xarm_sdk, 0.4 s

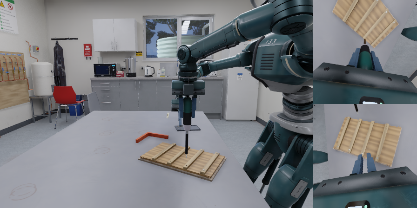R 469 12 126, 1 61 -79, 100 0 1, 13. L 468 235 229, 0 -3 -100, -100 1 0, 30. Base. Camera 529 948 404, 7 -98 -19, -100 -7 -1
right.set_servo_cartesian([468.7, 11.7, 126.4, 179.6, -37.4, 90.1])
right.set_gripper_position(97)
left.set_servo_cartesian([468.3, 235.2, 228.9, 179.9, -1.9, -90.6])
left.set_gripper_position(234)
base.move(0.0, 0.0, 0.0)

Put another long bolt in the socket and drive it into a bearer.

right.set_servo_cartesian([468.7, 11.7, 126.4, 179.7, -37.4, 90.1])
left.set_servo_cartesian([469.0, 234.9, 215.7, 179.7, -0.8, -90.6])
left.set_gripper_position(0)
